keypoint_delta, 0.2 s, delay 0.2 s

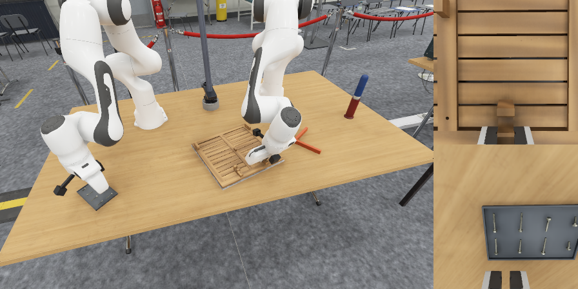R -482 626 520, 2 100 1, -78 1 62, 7. L 168 664 669, -17 94 30, 88 1 48, 14. Camera 1467, -3 65 76, 100 5 0

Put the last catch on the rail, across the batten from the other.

R468537492498501494491500499 L500500500488500493512500506
